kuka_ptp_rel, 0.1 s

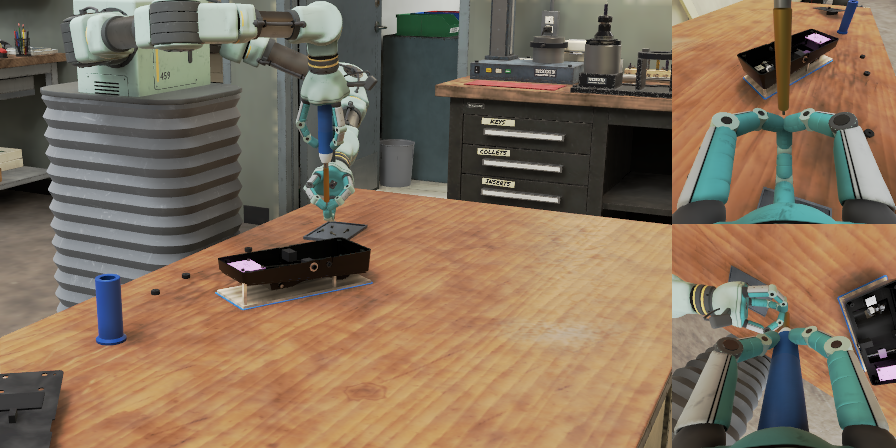R joints 99 27 -97 88 -100 92 -60, 535 -80 241, -6 23 -97, 0 -97 -23, 21, tips 0 -14 146, 15 6 146, -22 12 146. L joints 66 32 -102 97 -8 -2 -165, 518 -55 90, 32 -87 -37, -75 -47 47, 0, tips 0 8 133, 7 -4 133, -7 -3 133. Torso joints 366. Base. Camera 1430 -1774 576, -44 86 -26, 89 46 0

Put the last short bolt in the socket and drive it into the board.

R: PTP_REL {A1 0.21, A2 -0.04, A3 0.04, A4 -0.24, A5 -0.06, A6 0.46, A7 2.92}
R: GRIP(6.7)
R: SET_thumb({thumb_x 0.0, thumb_y -0.8, thumb_z 1.0})
L: GRIP(0.4)
